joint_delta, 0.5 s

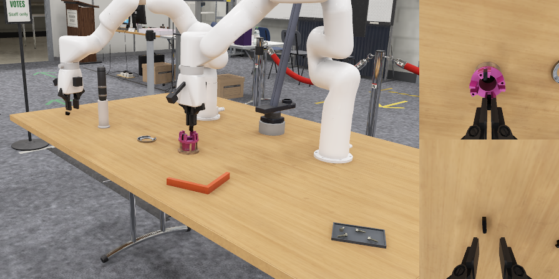R joints -10 36 -33 104 26 47 21, 503 -685 53, 1 0 -100, -97 -23 -1, 30. L joints 13 12 34 125 -9 45 -118, 389 -12 113, 0 0 -100, 16 -99 0, 5. Camera 1348 1200 510, -62 -73 -29, -76 65 2

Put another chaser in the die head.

L503498502506500496505495
